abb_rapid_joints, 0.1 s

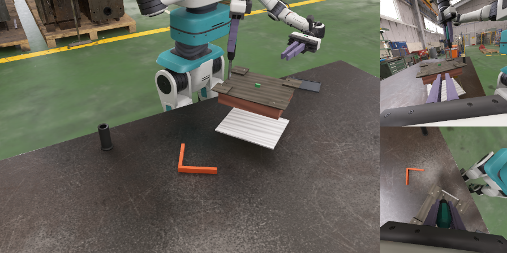R joints 102 50 -82 113 -73 107 -151, 382 -222 335, -7 -5 -100, -60 80 0, 27. L joints 26 41 -35 89 -51 66 -85, 449 70 222, -1 -99 -14, -100 1 0, 13. Torso joints 409. Base. Camera 1045 -1125 802, -56 58 -59, 72 69 0
T_ROB_R: MoveAbsJ [102.0,50.2,-81.6,113.0,-73.2,107.0,-150.9], vmax, fine, tool0;
T_ROB_R: g_MoveTo 26.8;
T_ROB_L: MoveAbsJ [26.3,41.5,-34.8,89.5,-51.4,65.5,-85.0], vmax, fine, tool0;
T_ROB_L: g_MoveTo 12.6;
Set_torso [408.6];
Set_base [0.0,0.0,0.0];

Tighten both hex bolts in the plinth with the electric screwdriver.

T_ROB_R: MoveAbsJ [101.6,50.1,-81.7,113.4,-73.6,106.6,-150.9], vmax, fine, tool0;
T_ROB_R: g_MoveTo 0.0;
Set_base [0.0,-0.1,0.0];
